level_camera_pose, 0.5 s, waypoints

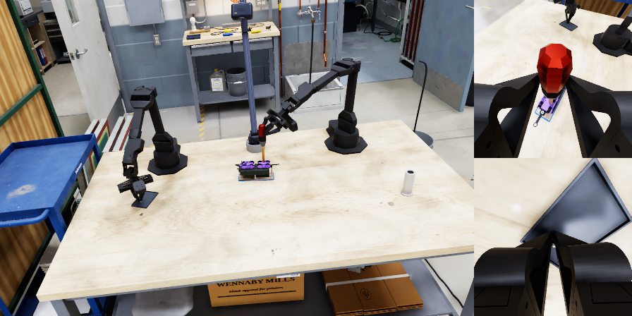R -528 988 1320, -1 100 -2, 88 1 48, 2. L 50 774 1463, -76 57 -32, -39 0 92, 30. Camera 1003, -5 52 85, 100 9 0
R368747580499600498588501548002 L513693616424557468461500592030

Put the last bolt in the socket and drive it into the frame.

R371739580495600500577504564000 L512691616424557468461500592020
